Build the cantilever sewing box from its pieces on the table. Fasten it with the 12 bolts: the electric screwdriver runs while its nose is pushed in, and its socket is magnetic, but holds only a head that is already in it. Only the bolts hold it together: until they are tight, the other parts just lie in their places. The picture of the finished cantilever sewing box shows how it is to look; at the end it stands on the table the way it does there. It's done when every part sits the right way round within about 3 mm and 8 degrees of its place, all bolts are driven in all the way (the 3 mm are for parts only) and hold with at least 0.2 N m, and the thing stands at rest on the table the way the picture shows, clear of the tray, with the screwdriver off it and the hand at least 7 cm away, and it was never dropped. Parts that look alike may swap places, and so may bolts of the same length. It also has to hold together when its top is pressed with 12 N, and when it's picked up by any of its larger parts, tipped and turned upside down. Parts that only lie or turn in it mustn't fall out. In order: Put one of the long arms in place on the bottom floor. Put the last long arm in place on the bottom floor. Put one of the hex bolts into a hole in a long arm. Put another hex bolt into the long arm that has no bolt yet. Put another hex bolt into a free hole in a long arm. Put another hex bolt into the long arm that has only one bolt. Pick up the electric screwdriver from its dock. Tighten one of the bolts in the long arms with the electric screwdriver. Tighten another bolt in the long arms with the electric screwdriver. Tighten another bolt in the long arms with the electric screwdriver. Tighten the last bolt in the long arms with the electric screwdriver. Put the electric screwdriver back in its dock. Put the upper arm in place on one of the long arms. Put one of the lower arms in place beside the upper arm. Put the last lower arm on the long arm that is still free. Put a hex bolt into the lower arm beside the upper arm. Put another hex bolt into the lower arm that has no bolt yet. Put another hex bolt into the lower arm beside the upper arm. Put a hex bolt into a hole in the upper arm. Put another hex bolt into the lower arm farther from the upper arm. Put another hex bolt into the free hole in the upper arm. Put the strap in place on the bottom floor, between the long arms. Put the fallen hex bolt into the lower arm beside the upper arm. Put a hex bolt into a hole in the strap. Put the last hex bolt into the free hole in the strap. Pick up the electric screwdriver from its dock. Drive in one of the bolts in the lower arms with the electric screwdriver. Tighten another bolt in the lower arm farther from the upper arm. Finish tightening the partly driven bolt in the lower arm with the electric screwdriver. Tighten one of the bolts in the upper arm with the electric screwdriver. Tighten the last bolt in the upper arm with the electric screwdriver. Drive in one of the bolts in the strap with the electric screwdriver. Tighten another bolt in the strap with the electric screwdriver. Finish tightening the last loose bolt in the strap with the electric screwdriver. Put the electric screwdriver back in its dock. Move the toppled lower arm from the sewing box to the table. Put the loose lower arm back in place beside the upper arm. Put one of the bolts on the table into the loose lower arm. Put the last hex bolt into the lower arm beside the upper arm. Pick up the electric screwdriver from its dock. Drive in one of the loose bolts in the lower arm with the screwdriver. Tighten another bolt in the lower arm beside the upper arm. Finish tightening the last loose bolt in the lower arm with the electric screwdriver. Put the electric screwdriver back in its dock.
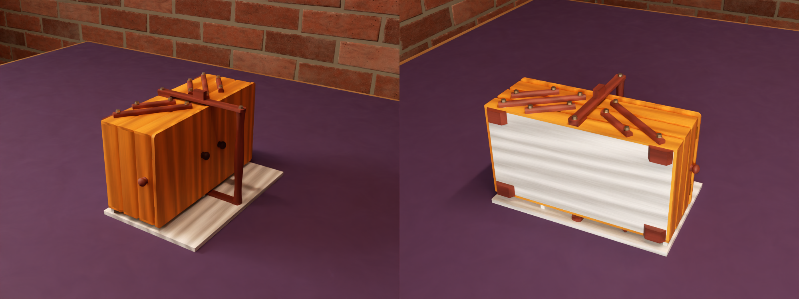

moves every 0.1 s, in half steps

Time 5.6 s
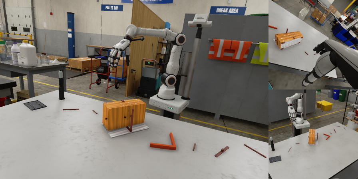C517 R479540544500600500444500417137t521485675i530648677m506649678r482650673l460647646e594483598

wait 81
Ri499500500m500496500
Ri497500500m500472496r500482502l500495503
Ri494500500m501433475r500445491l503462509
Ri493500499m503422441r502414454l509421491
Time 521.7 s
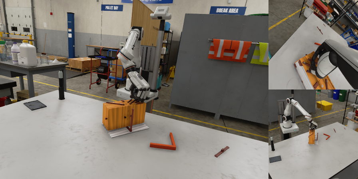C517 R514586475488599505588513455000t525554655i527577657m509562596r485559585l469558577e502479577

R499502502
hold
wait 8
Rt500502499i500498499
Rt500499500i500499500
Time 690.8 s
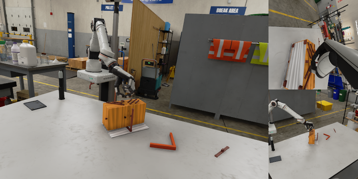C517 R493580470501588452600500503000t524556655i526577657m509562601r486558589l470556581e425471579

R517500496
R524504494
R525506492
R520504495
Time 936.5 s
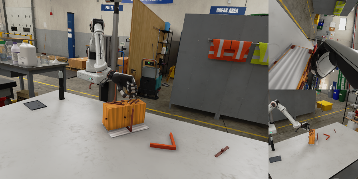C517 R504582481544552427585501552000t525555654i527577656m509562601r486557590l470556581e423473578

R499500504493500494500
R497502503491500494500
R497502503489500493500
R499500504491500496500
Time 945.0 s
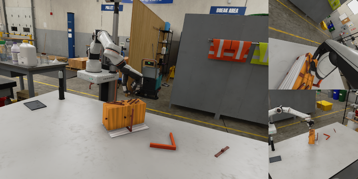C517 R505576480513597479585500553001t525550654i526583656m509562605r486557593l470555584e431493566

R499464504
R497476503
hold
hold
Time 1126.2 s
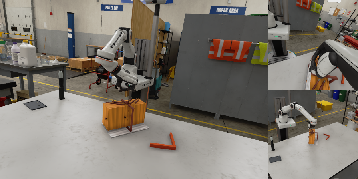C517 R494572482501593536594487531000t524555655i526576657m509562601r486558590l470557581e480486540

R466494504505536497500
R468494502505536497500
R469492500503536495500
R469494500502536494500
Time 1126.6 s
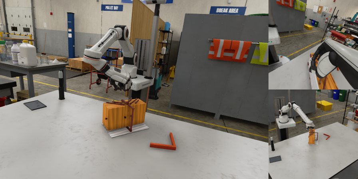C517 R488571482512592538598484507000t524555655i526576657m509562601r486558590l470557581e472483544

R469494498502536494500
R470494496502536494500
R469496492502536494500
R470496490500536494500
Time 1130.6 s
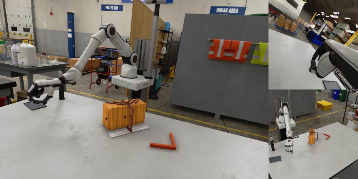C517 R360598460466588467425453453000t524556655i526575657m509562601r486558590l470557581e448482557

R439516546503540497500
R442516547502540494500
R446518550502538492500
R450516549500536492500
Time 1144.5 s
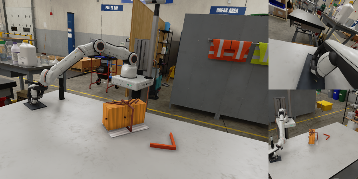C517 R322622508478597488427491568000t525556655i527577657m509562606r486557594l470555585e429510556

Rt500500499i500499499m500500498r500501498l501500498
Rm500500497r500501497
R502496501m500500496r500501496l500501497
R502492501
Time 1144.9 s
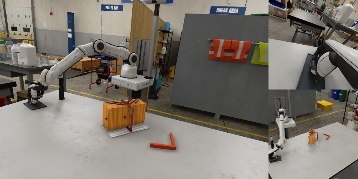C517 R322622508478597488427492568000t524555654i526577657m509562603r486558591l470556582e429510556

R500486500500500500500
R500484500m500500499
R500484500
R501486502
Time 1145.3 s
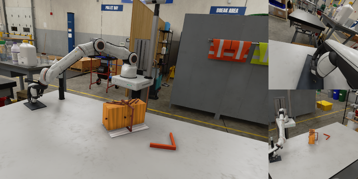C517 R321620508478597488427491567000t524555654i526577657m509562601r486558590l470556581e429509556

hold
hold
R502498501r500500499
hold
hold
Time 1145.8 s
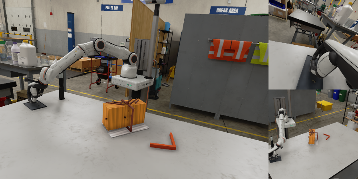C517 R322619508478597488427492568000t524555654i526577657m509562601r486558589l470556581e430508557

hold
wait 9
R509492496503496503500
R523484490511490507500
R535480484516484510500
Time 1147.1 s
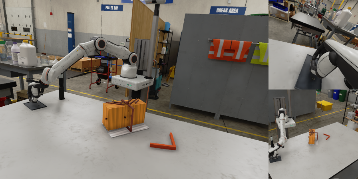C517 R324617506475596492424486563000t524555654i526577657m509562601r486558589l470556581e431506556

R542480482519480513500
R537482483521476516500
R536480482520474518500
R531478483518474517500
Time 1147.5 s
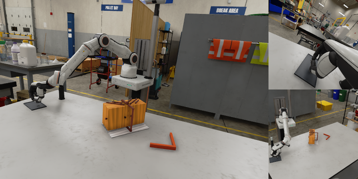C517 R331613503466594500417470547000t524555654i526577657m509562601r486558589l470556581e438500553

R529478483519474515500
R528478480517472515500
R528478478515472514500
R529476476515470514500
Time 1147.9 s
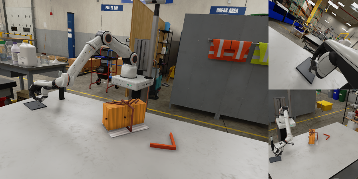C517 R337608499455589504414455524000t524555654i526577657m509562601r486558589l470556581e442495552

R528478478515470514500
R528480480513470512500
R528480478513468512500
R531478477513468512500
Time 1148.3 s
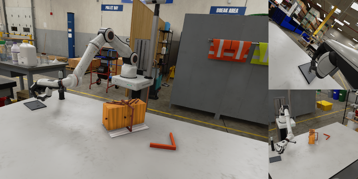C517 R342603493445583502417445497000t524555654i526577657m509562601r486558589l470556581e446490552

R533480477512468509500
R533480477512468509500
R533482477512468509500
R537482478512468509500
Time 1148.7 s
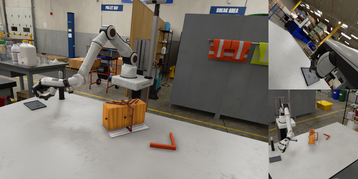C517 R349599487439579496425440471000t524555654i526577657m509562601r486558589l470556581e449485554

R538484481512468509500
R538484481510466509500
R538486481511466507500
R541486484513466507500
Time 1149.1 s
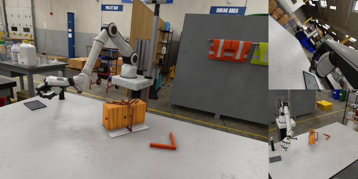C517 R358595482435575488440440448000t524555654i526577657m509562601r486558589l470556581e451480557

R543486484510466509500
R545486487510466509500
R544486489511466507500
R546486489511466507500
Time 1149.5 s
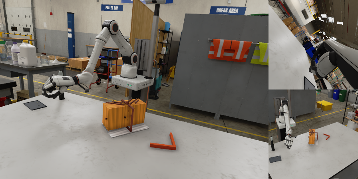C517 R370592477434571477463442427000t524555654i526577657m509562601r486558589l470556581e452475561

R546486491510466509500
R546486491510466509500
R546484491510466509500
R547484494510466509500
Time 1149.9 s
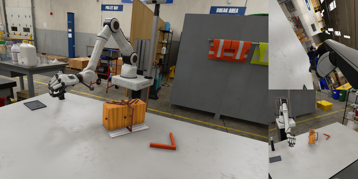C517 R381589474435569466488447416000t524555654i526577657m509562601r486558589l470556581e453471565

R547484496508466510500
R547484496508466510500
R547484494508466510500
R548482492505466512500
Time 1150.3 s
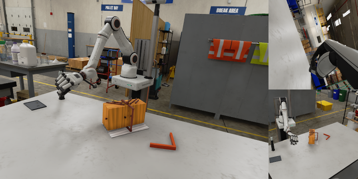C517 R392586471439565455515453413000t524555654i527577657m509562601r486558589l470556581e454467569

R549484494505466512500
R549486496505466512500
R549484496505466512500
R549482496505466514500
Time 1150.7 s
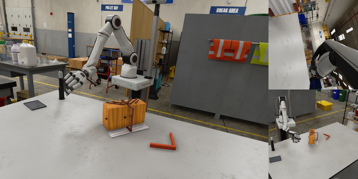C517 R403583470445562444538459417000t524555654i527577657m509562601r486558589l470556581e455464572

R549480496503468513500
R547480494503466513500
R548480492503466513500
R550480492503466513500
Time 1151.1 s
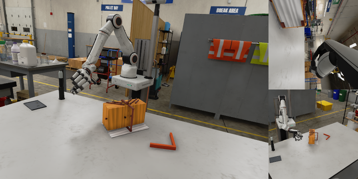C517 R416579467455558432564468430000t524555654i527577656m509562601r486558589l470556581e457462575

R551480495501464511500
R549480494501464511500
R549482494501466511500
R551484493501466511500
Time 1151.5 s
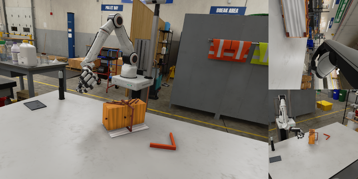C517 R427576466467555424581475447000t524555654i527576656m509562601r486558589l470556581e458461576

R553484493501464511500
R553484493501464511500
R555486496501464511500
R557486494502464509500
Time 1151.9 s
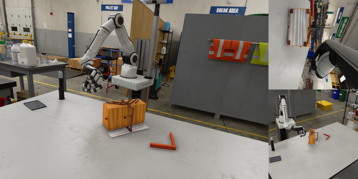C517 R440573464484554418594484470000t524555654i527576656m509562601r486558589l470556581e460460575

R560486493504464507500
R562486491504464509500
R561486495504466509500
R565488498506464508500
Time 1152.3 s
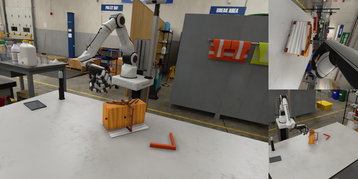C517 R457571463504557418600492499000t524555654i527576656m509562601r486558589l470556581e463460573

R564492500509464506500
R566496501509466506500
R570496502509466506500
R569498503511466507500
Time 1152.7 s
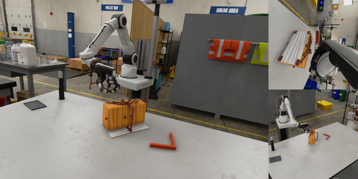C517 R473571463521564426597497525000t524555654i527576656m509562601r486558589l470556581e466461569

R571498506513466507500
R572498508514466510500
R574498511514466510500
R574498511514468510500
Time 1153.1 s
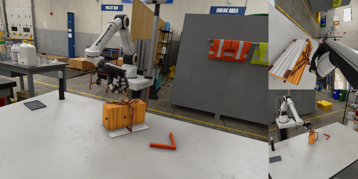C517 R489571466533573440587501549000t524555654i527576656m509562601r486558589l470556581e472463564

R571502512516470510500
R574504517516470510500
R576504520515470512500
R571506520515474512500
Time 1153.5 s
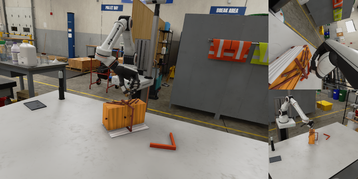C517 R506573470537583457574501567000t524555654i527576656m509562601r486558589l470556581e479465559

R561510520513478512500
R549512517510482509500
R538512514507488506500
R523514508503494503500
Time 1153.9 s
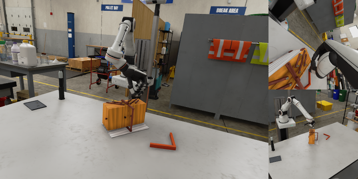C517 R515576473536588467566501575000t524555654i527576656m509562601r486558589l470556581e485467555

R509516506502496501500
R501510504
hold
R499498502
hold
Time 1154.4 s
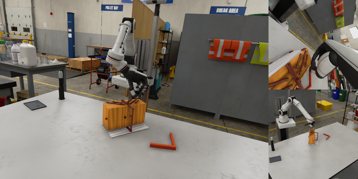C517 R516579474536588469565500576000t524555654i527576656m509562601r486558589l470556581e485468554

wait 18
Rt500501500
hold
hold
hold
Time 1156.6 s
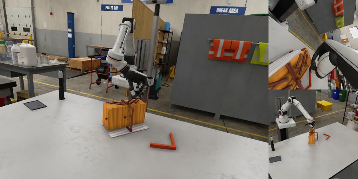C517 R516579474536588469565500576000t524555654i527576656m509562601r486558589l470556581e485469554

hold
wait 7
R499498504
R499500512
R499502520
